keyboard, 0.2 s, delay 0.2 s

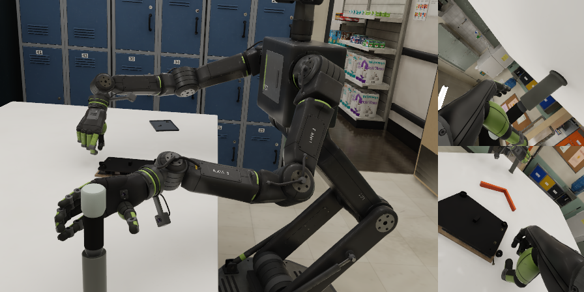R -349 469 1265, 0 100 0, -7 0 -100, 14, tips 17 26 106, 18 68 108, 6 43 74, -10 40 66, -21 39 59. L -176 372 636, 4 4 -100, 99 -11 3, 96, tips 15 13 123, 21 -105 124, 4 -106 125, -13 -107 122, -28 -105 102. Base. Camera 507, 2 31 95, 100 -7 0

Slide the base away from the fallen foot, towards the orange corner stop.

R> d8 r2 s2 e6 x1 thumb 0 1 0 index 0 -1 0
